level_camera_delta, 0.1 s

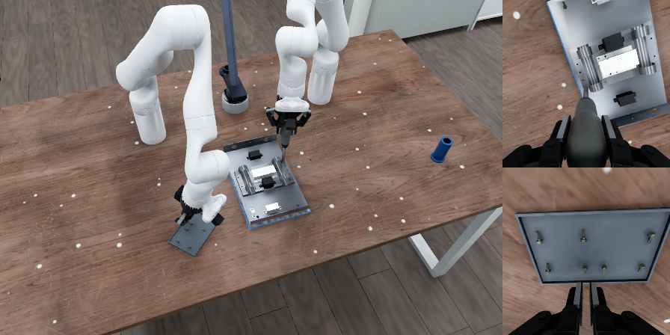R -175 1046 644, -27 95 15, -50 0 -86, 8. L 121 911 876, 0 100 -1, -100 0 1, 34. Camera 1096, 1 78 62, 100 -1 0

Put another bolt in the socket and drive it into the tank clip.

R500500500500500500501 L501503500500500500466
